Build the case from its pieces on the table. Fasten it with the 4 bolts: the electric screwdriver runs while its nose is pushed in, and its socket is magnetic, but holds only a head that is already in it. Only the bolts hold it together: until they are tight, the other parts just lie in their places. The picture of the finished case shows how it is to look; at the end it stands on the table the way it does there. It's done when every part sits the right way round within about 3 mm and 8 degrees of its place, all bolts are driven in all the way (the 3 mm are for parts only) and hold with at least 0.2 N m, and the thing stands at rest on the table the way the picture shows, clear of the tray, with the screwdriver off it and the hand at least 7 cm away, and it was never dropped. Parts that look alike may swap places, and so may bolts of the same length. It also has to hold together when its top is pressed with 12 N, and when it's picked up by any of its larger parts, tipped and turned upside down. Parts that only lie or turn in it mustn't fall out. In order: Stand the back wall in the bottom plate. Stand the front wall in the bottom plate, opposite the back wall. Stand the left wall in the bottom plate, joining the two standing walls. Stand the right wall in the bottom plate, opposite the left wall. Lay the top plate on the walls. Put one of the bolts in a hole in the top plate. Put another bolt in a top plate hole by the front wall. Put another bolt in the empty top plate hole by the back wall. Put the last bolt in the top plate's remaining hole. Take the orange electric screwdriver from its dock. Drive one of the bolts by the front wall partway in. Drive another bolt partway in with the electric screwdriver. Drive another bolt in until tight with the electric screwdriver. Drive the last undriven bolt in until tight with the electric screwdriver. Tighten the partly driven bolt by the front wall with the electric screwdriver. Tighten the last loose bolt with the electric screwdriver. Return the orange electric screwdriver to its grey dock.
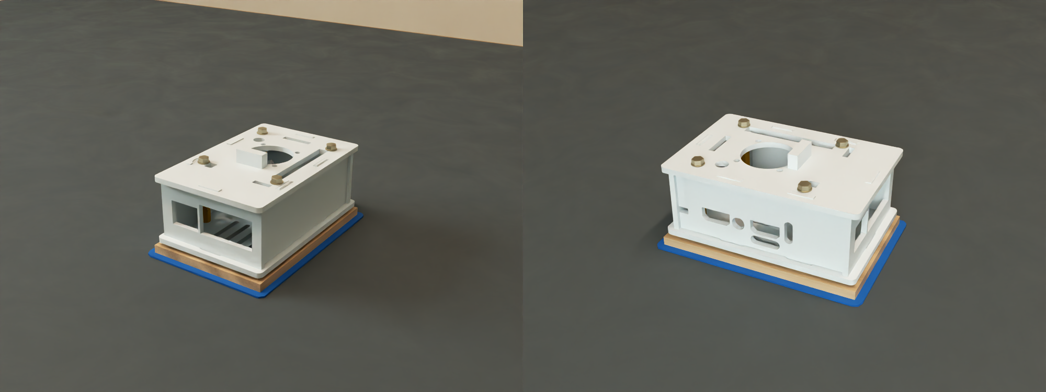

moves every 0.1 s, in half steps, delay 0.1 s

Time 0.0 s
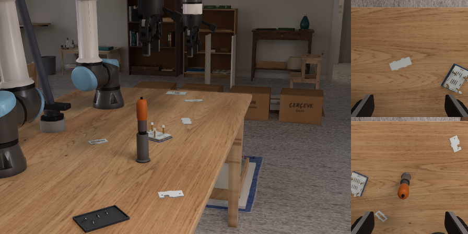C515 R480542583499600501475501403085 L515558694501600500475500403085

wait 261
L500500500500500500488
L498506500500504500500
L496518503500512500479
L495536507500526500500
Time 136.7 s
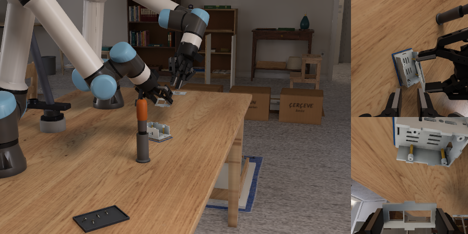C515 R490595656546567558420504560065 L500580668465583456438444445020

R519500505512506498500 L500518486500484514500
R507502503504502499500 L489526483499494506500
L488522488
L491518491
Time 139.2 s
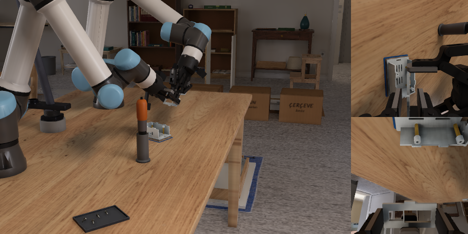C515 R494595657549562561423499563065 L496593660461579453449439439020

L493512491
L497506494
hold
L500502500
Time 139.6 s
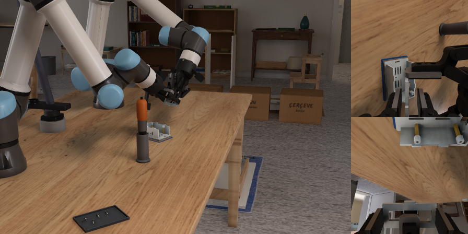C515 R494595657549562561423499563065 L494595658461579452449439439020

L500500500500500500480
hold
hold
hold
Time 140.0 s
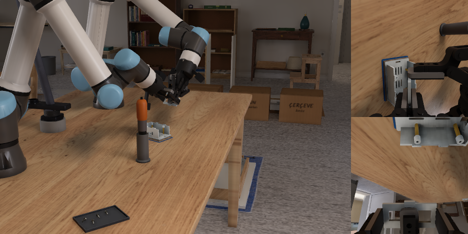C515 R493595657549562561423499563065 L494595658461579452449439439002

R502502502500500500518
hold
hold
hold
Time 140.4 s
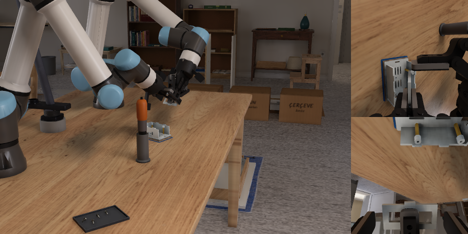C515 R494595657550562561423499563083 L494595658461579452449439439002

R498500500
R495496497
R493492491
R490486485
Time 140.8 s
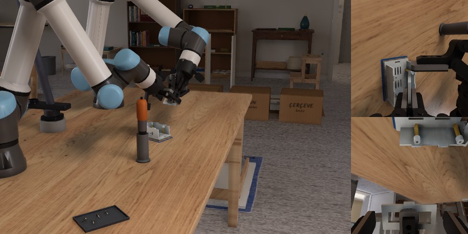C515 R493594657550562561423499563083 L494595658461579452449439439002

R487480482
R485478478
R483478480
R486482486
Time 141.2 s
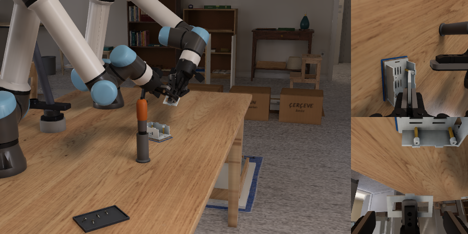C515 R490590653550562561423499564083 L494595658461579452449439439002

R491490491
R495496495
hold
R500500500
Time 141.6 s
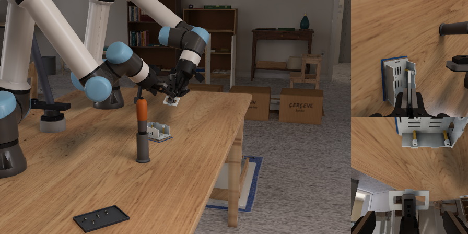C515 R488588651550562561423499564083 L494595658461579452449439439002

hold
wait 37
R500498498
R495494493
R487488484
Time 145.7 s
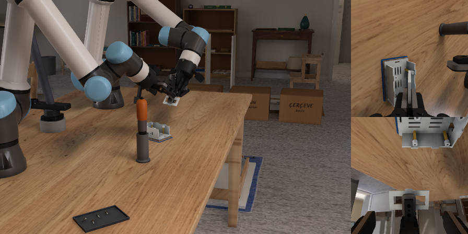C515 R488588650550562561423499563083 L494595658461579452449439439002

R481478468498498500500
R479468455494496501500 L500502500500502498500
R477460439490494501500 L499504496499508492500
R479456424486492502500 L497506494498518486500
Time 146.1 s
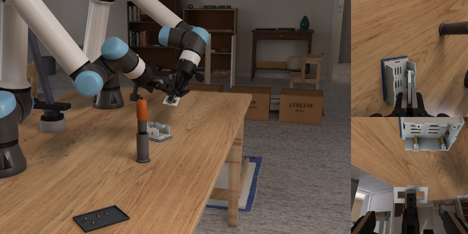C515 R484583643548563561421501562083 L494595658462579453448439440002

R482454416482492501500 L494508489499530478500
R485454413480490501500 L493512483498542470500
R483452412478488503500 L493516481498554462500
R483452410478488503500 L491518477498564460500
